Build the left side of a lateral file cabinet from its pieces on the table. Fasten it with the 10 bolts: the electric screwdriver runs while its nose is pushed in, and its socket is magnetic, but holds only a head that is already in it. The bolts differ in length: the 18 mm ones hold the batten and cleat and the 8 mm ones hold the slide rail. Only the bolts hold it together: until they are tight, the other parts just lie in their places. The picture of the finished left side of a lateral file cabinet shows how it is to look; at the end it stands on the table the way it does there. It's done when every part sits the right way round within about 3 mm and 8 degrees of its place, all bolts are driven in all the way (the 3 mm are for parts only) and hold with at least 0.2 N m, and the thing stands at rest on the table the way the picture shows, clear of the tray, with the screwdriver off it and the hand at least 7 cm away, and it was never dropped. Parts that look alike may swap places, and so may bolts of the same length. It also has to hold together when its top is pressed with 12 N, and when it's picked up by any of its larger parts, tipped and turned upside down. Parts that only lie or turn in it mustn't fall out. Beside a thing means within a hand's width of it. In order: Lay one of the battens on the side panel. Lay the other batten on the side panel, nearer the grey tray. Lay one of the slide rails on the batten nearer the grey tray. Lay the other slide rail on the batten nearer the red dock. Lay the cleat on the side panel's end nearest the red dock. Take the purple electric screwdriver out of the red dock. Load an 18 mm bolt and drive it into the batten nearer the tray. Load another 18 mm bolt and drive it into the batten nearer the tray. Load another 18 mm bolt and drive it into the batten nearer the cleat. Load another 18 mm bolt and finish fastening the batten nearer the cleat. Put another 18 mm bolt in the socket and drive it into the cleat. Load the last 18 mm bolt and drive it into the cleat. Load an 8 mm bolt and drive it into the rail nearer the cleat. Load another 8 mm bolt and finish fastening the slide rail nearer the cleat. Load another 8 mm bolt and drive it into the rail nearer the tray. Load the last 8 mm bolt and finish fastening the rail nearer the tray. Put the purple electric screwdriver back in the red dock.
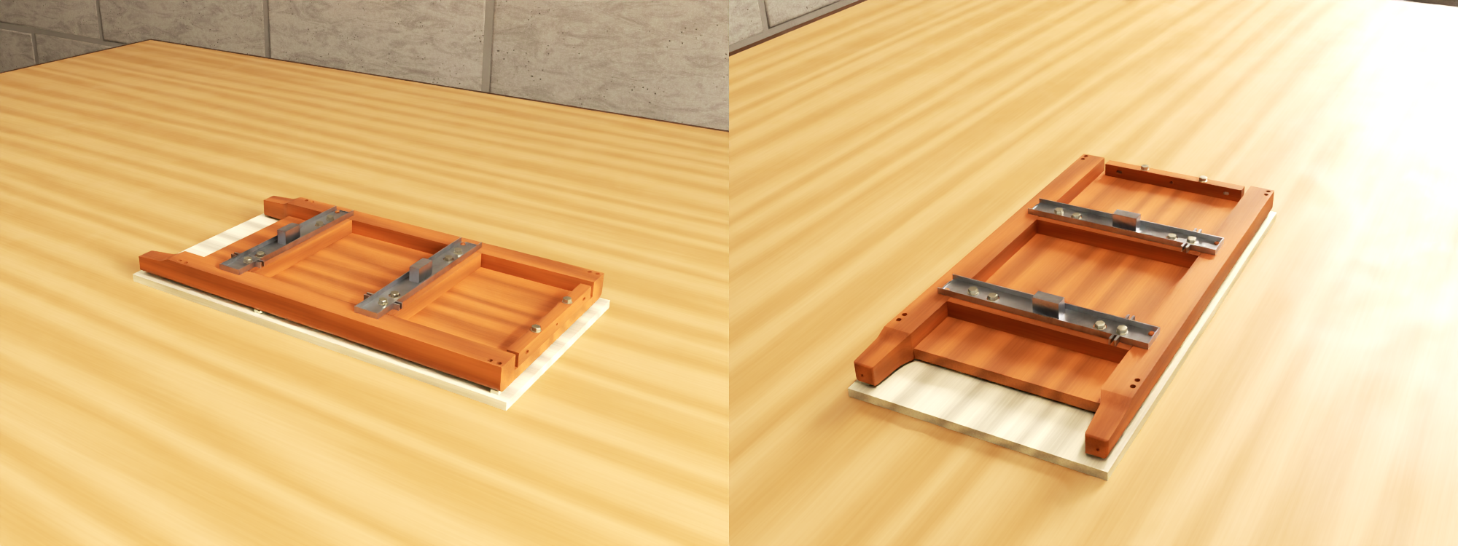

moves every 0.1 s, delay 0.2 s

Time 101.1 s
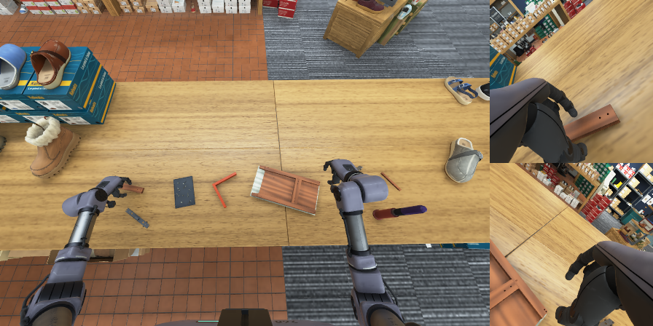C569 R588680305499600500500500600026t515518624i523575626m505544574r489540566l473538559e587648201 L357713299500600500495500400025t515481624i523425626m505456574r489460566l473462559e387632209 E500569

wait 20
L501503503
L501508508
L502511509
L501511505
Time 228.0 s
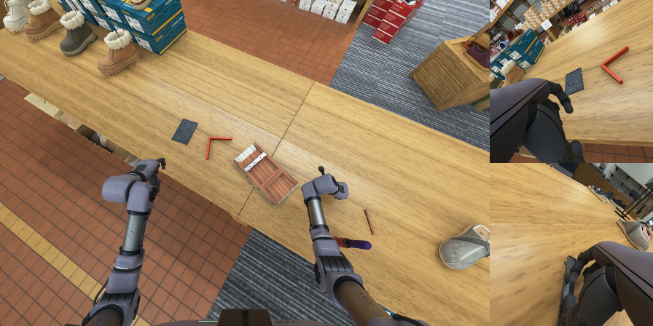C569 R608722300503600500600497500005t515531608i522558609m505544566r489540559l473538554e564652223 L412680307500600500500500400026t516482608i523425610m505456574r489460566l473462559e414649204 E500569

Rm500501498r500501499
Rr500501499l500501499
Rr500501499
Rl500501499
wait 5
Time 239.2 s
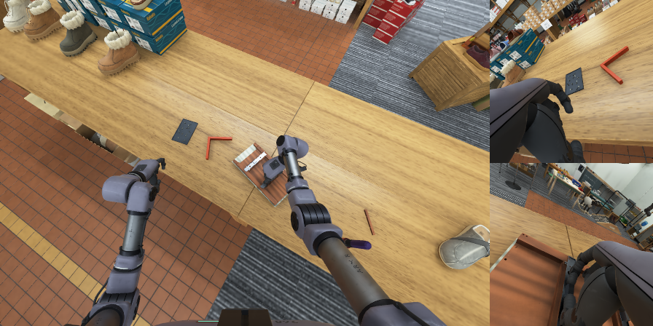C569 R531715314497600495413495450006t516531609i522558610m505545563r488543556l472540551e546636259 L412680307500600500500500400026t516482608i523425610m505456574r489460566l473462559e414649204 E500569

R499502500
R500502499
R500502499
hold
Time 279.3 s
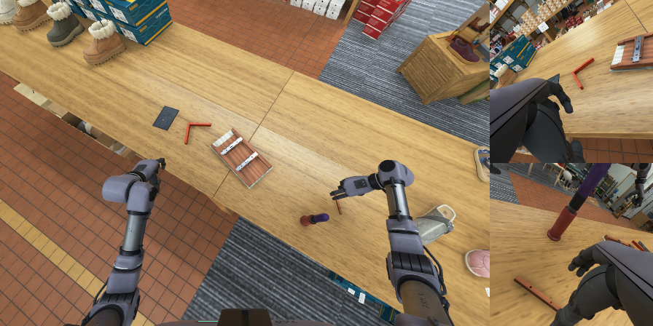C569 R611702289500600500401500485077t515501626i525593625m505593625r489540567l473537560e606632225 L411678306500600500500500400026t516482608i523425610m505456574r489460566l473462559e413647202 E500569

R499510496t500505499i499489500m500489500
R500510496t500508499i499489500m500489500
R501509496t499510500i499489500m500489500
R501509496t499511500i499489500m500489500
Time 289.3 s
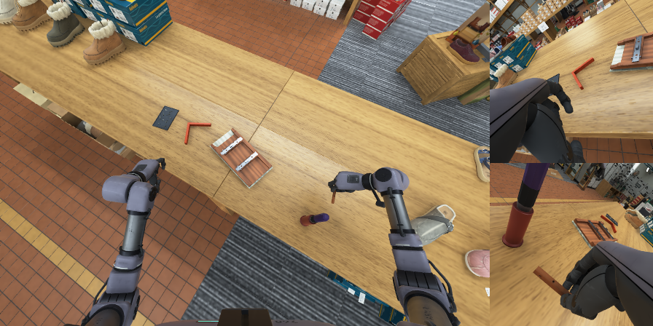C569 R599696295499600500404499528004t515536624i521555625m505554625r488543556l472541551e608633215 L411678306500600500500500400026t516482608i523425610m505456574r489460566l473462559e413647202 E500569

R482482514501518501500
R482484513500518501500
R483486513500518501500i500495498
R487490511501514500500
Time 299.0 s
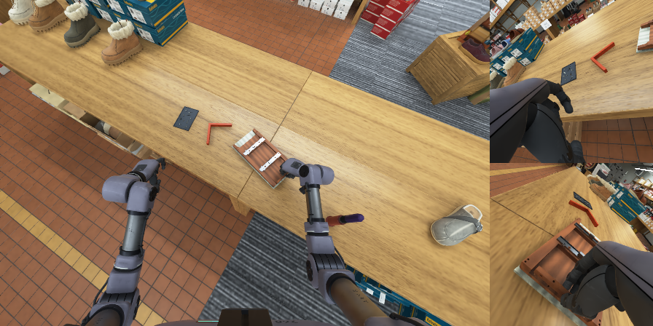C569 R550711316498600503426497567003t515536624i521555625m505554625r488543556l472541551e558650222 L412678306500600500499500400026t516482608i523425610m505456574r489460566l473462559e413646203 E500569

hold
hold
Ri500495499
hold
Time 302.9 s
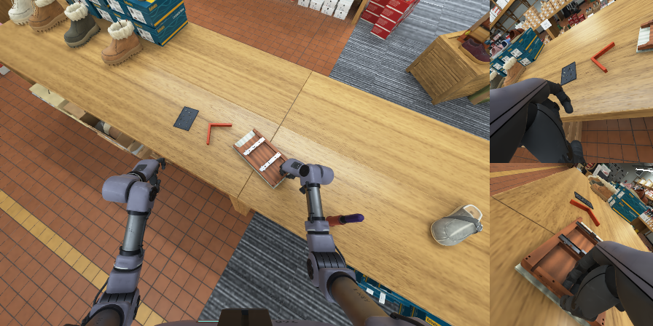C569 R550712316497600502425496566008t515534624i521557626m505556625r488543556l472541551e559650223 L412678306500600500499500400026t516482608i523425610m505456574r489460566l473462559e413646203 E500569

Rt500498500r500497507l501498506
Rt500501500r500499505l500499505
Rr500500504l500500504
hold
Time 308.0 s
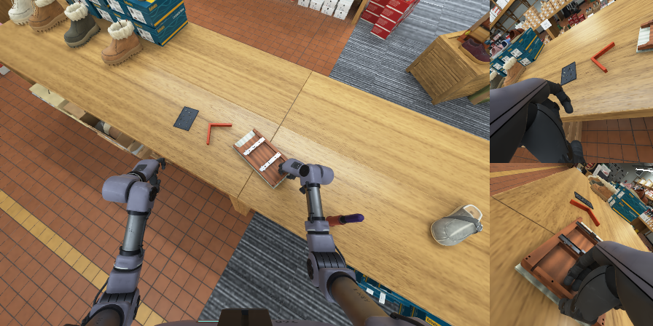C569 R550712316497600502425496566020t515529624i522565626m505564625r489540566l473538559e559650224 L412678306500600500499500400026t516482608i523425610m505456574r489460566l473462559e413646203 E500569

R500477499
R500476499
R500482500
R501490501
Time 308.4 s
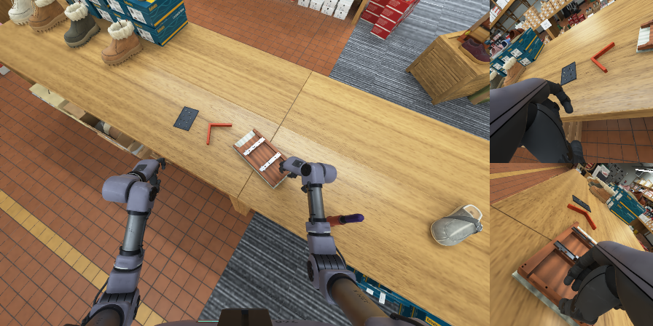C569 R550705316497600502425496566020t515529624i522565626m505564625r489540566l473538559e559650222 L412678306500600500499500400026t516482608i523425610m505456574r489460566l473462559e413646203 E500569

R500496501
hold
hold
R500500500
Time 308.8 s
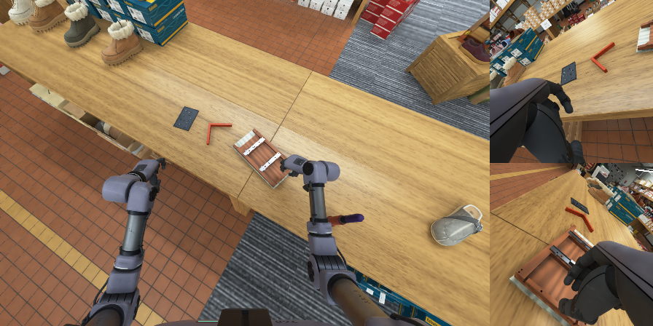C569 R550701316497600502425496566020t515529624i522565626m505564625r489540566l473538559e559650222 L412678306500600500499500400026t516482608i523425610m505456574r489460566l473462559e413646203 E500569

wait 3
Rt500499500i500501500
Rt500492502i501509502m500505502r500499503
Rt499479502i502521502m500518503r501499519l501497510
Rt500468501i503533500m500526503r499521547l499506534
Rt500468498i503531497m500535499r496555551l494535548
Rt501478496r495560535l488561533
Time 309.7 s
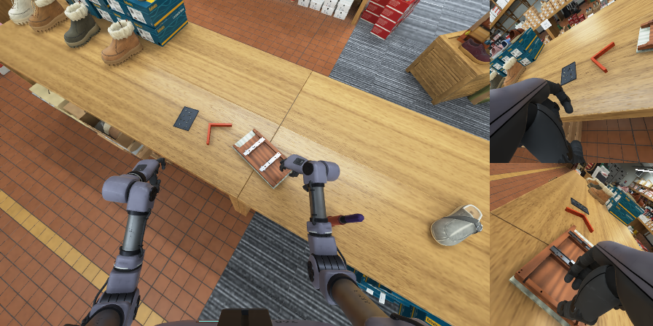C569 R550701316497600502425496566036t515521626i523575628m505570627r489538572l473537561e559650222 L412678306500600500499500400026t516482608i523425610m505456574r489460566l473462559e413646203 E500569

Rm500515497r496546509l489552512
Rr498520499l494529497
Rm500502499r499509498l497512495
Rt500499500l499507497
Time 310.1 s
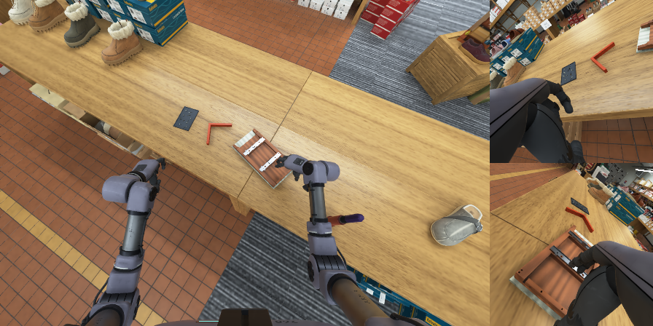C569 R550701316497600502425496566096t515490623i526603625m505605626r485597624l463589608e559650222 L412678306500600500499500400026t516482608i523425610m505456574r489460566l473462559e413646203 E500569

hold
hold
hold
hold
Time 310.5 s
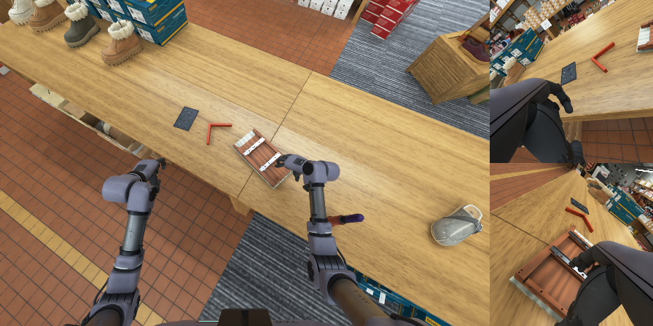C569 R550701316497600502425496566096t515488623i526604625m505606625r484606622l461601604e559650222 L412678306500600500499500400026t516482608i523425610m505456574r489460566l473462559e413646203 E500569

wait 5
R500499500
R500491500
R500480501
R500467500
R499458499
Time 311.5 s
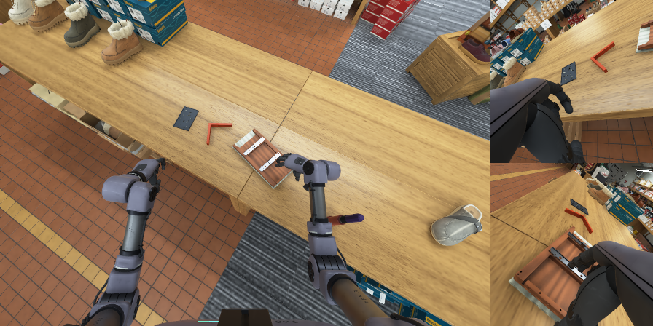C569 R550698316497600502425496567096t515488623i526604625m505606625r484606622l460602603e559650222 L412678306500600500499500400026t516482608i523425610m505456574r489460566l473462559e413646203 E500569

R500455499
R500455500
R500452501
R500452501
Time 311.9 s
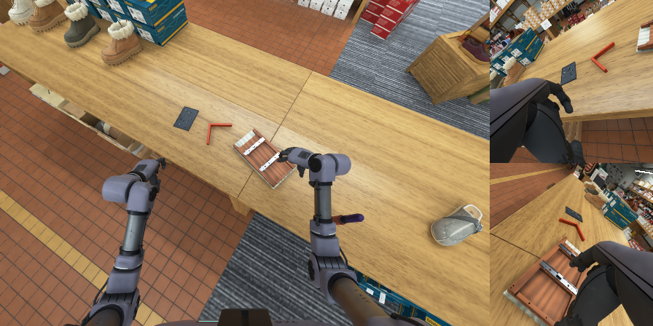C569 R550680316497600503425496566096t515488623i526604625m505606625r484606622l460602603e560650223 L412678306500600500499500400026t516482608i523425610m505456574r489460566l473462559e413646203 E500569

R500454501
R500457500
R500466501
R500478501
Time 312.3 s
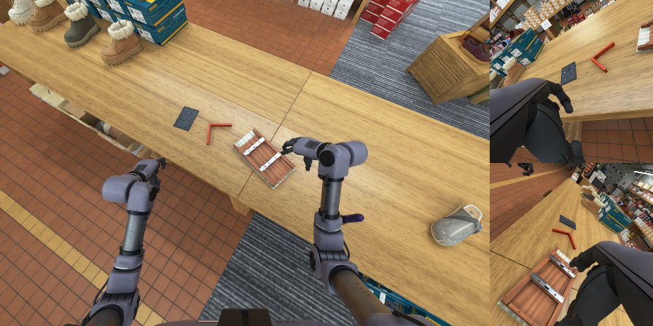C569 R550660316497600503425496566096t515488623i526604625m505606625r484606622l460602603e561648229 L412678306500600500499500400026t516482608i523425610m505456574r489460566l473462559e413646203 E500569

R500488500
R500494500
hold
hold
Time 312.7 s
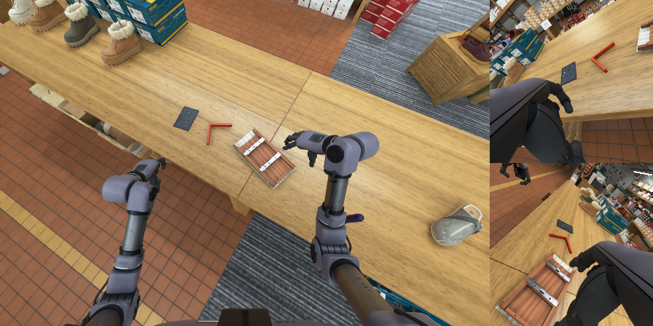C569 R550651316497600502425496566096t515488623i526604625m505606625r484606622l460602603e562646234 L412678306500600500499500400026t516482608i523425610m505456574r489460566l473462559e413646203 E500569

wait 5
B499500497
B498502487
B496503472
B494505458
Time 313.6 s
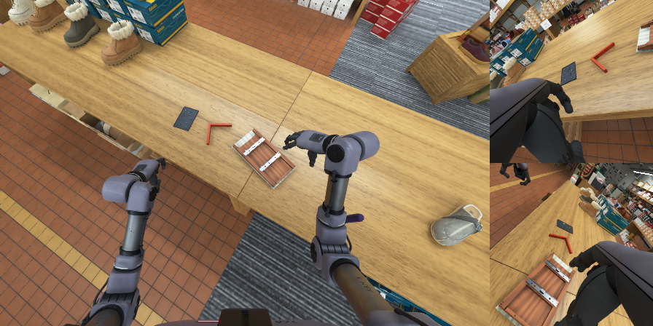C569 R550651316497600502425496567096t515488623i526604625m505606625r484606622l460602603e562646234 L413678307500600500499500400026t516482608i523425610m505456574r489460566l473462559e413646203 E500569

B492507446
B490508437
B489509430
B489509428
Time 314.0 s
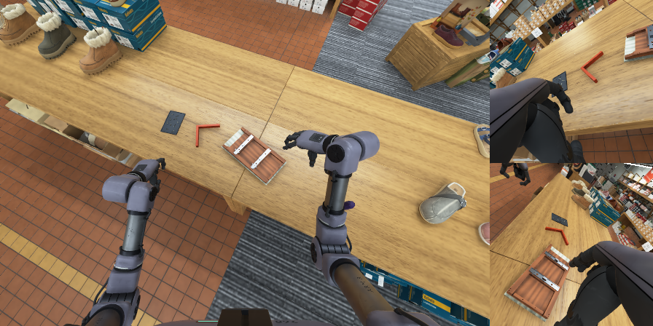C569 R551652316497600502426496567096t515488623i526604625m505606625r484606622l460602603e562647234 L413679308500600500498500400026t516482608i523425610m505456574r489460566l473462559e413648204 E500569

B490509428
B490508432
B491508437
B492507446
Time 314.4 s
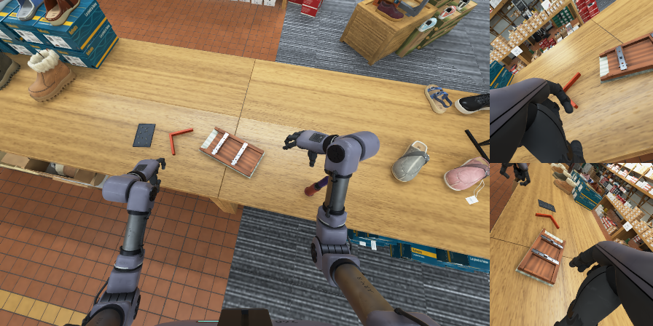C569 R553649318497600502426496567096t515488623i526604625m505606625r484606622l460602603e564644235 L415676310500600500498500400026t516482608i523425610m505456574r489460566l473462559e415645206 E500569

B494505457
B495504469
B497502484
hold
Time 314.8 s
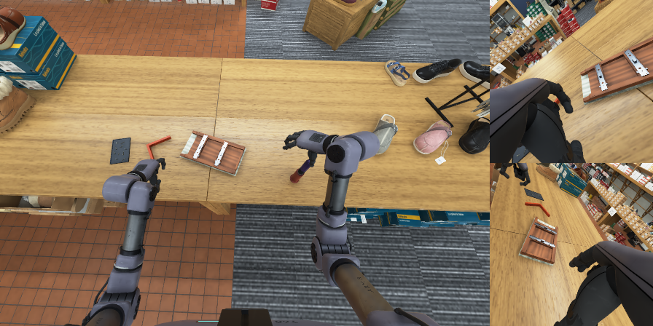C569 R552652317497600502425496567096t515488623i526604625m505606625r484606622l460602603e564647235 L414679307500600500499500400026t516482608i523425610m505456574r489460566l473462559e415647204 E500569

hold
hold
hold
hold
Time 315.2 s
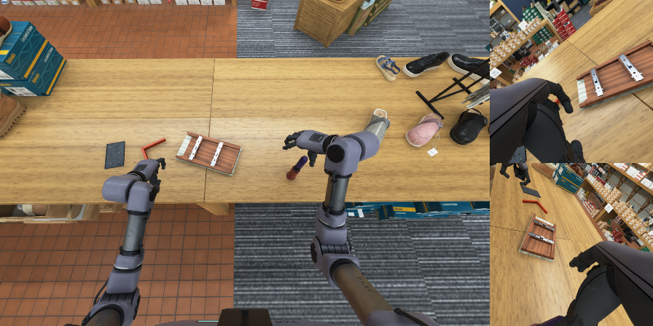C569 R548653316497600502425496566096t515488623i526604625m505606625r484606622l460602603e560648234 L410680305500600500500500400026t516482608i523425610m505456574r489460566l473462559e412648201 E500569

hold
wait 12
R501500501499500501500
R506502508496503505500
R512504515492506511500
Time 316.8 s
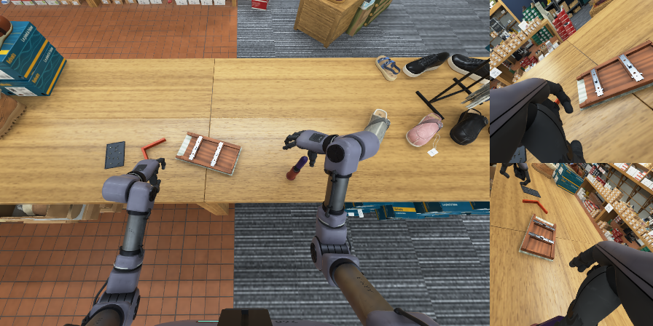C569 R548653316497600502425496566096t515488623i526604625m505606625r484606622l460602603e560648234 L410680305500600500500500400026t516482608i523425610m505456574r489460566l473462559e412648201 E500569

R519507516488509517500
R523511514486512521500
R524514511485513524500
R524515509486514526500
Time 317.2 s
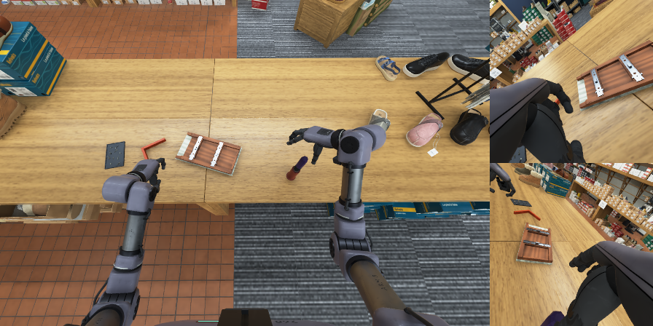C569 R553655321478597489433493574096t515488623i526604625m505606625r484606622l460602603e574645236 L410680305500600500500500400026t516482608i523425610m505456574r489460566l473462559e412648201 E500569

R524516506488514527500
R524518503489514528500
R522519500490514527500
R521520498491514528500
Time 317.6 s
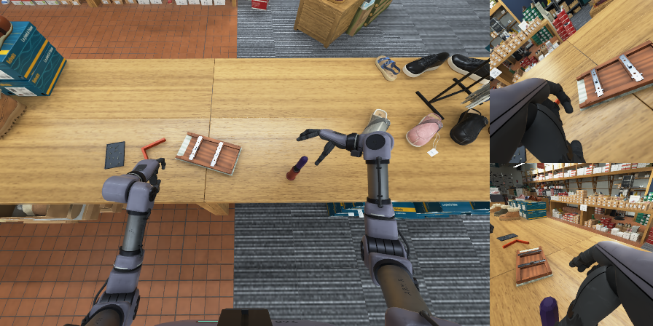C569 R562661324441578479452487587096t515488623i526604625m505606625r484606622l460602603e592638234 L410680305501600500500500400026t516482608i523425610m505456574r489460566l473462559e412648201 E500569

R519520496493514528500
R517520495494514528500
R513521492495513529500
R509521489497513528500
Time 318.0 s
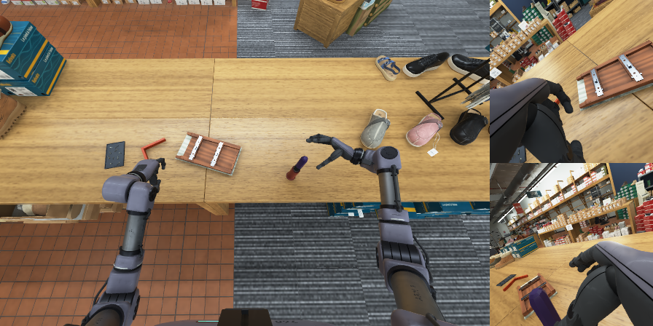C569 R570668323411544487477483596096t515488623i526604625m505606625r484606622l460602603e600635230 L410680305500600500500500400026t516482608i523425610m505456574r489460566l473462559e412648201 E500569

R503520485498513528500
R497518481499511526500
R490511481500507516500
R487506484500503507500
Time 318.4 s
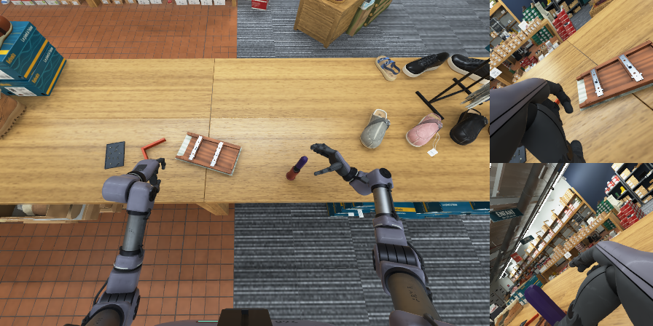C569 R572675318400503504503483599096t515488623i526604625m505606625r484606622l460602603e598637229 L410680305500600500500500400026t516482608i523425610m505456574r489460566l473462559e412648201 E500569

R491502491
R496500497
hold
R499500500
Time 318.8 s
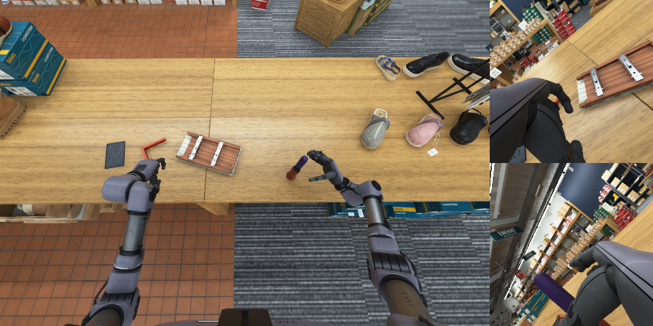C569 R573677319401493509510484598096t515488623i526604625m505606625r484606622l460602603e600641229 L415680311500600500500500400026t516482608i523425610m505456574r489460566l473462559e416649207 E500569

hold
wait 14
R497500500
R488499502
R479499503
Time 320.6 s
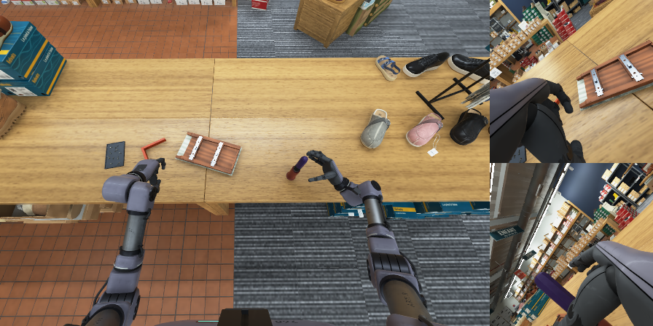C569 R568677313401493508509484598096t515488623i526604625m505606625r484606622l460602603e596640222 L410680305500600500500500400026t516482608i523425610m505456574r489460566l473462559e412648201 E500569

R474498503
R473498503
R473497503
R472497503
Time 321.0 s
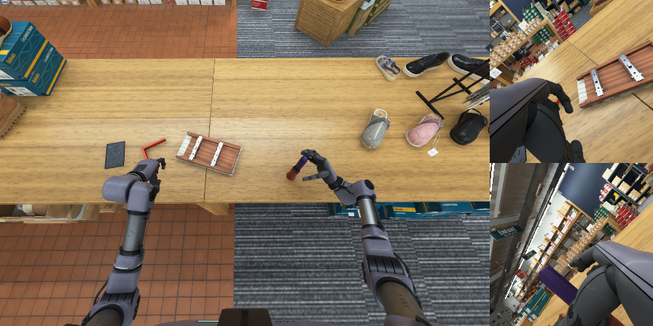C569 R560677314401493508509484598096t515488623i526604625m505606625r484606622l460602603e592643220 L410680305500600500500500400026t516482608i523425610m505456574r489460566l473462559e412648201 E500569

R472498503
R475498503
R482499502
R487499501
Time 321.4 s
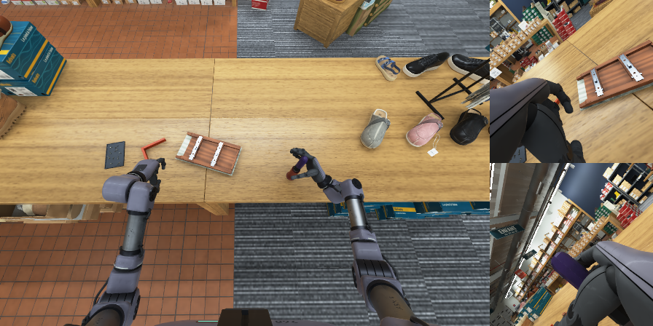C569 R548675316401493508509484598096t515488623i526604625m505606625r484606622l460602603e586646218 L410680305500600500500500400026t516482608i523425610m505456574r489460566l473462559e412648201 E500569

R493500501
R497500500
R499499500
hold
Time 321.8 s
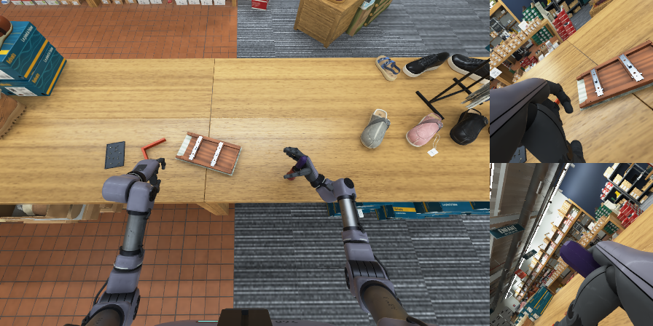C569 R542675316401493508509484598096t515488623i526604625m505606625r484606622l460602603e583648217 L410680305500600500500500400026t516482608i523425610m505456574r489460566l473462559e412648201 E500569

hold
hold
hold
hold
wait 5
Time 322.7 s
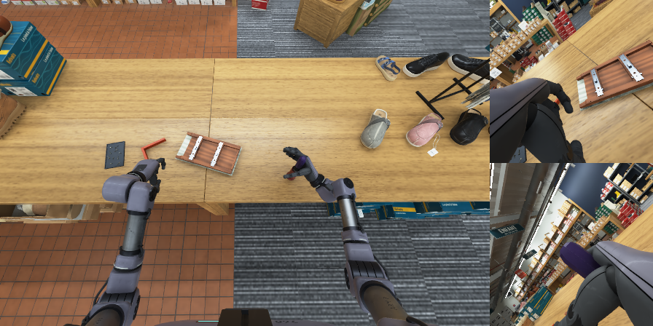C569 R542675316401493508509484598096t515488623i526604625m505606625r484606622l460602603e582648217 L410680305500600500500500400026t516482608i523425610m505456574r489460566l473462559e412648201 E500569

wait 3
Ri500501500
Rt504511503i498478503m500490501r500497501
Rt511533503i495446488m500459492r502476500l502490504
Rt515558493i495437458m500436462r505439480l509459504
Rt513562480i498463438m500447447r505435448l513436481
Rt508545477i501492455m500476450r502461441l510447450
Rt504521485i501503481r500490461l504475451
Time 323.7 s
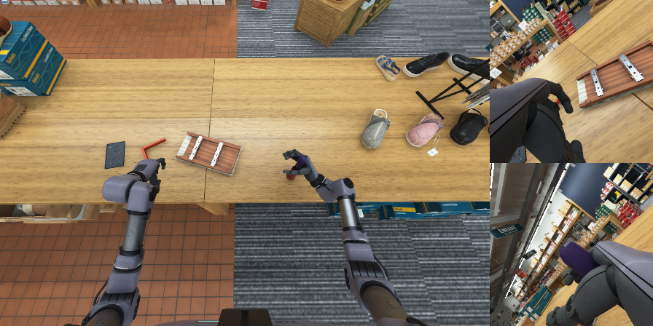C569 R542675316401493508509484598023t526519626i521550612m505564615r487577621l463587608e582648217 L410680305500600500500500400026t516482608i523425610m505456574r489460566l473462559e412648201 E500569

Rt502508493i500502493
Rt501502497i500502493m500501494r500501493l499503489
Rt500503497m500502494r500501493l499504489
Ri500503493m500503494r500502492l499505490
